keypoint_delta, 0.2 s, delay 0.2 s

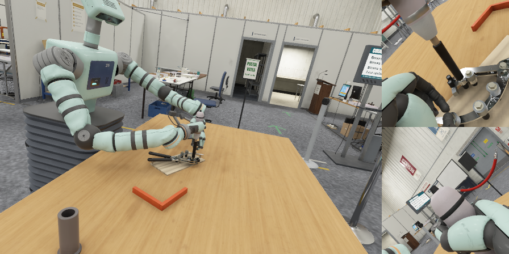R 73 252 921, 12 -11 99, 99 -8 -13, 0, tips 31 55 86, 16 28 62, 5 28 61. L 75 405 939, -19 97 -12, -55 0 84, 0, tips 14 -31 90, 15 -47 92, 5 -36 62. Base. Camera 449, 4 30 95, 99 -14 0

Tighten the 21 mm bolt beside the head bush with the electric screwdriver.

R500504500499499499499499499t497509495i501509482m500512485 L500500500498500503503500496t500500500i500500500m500500500 B500500500
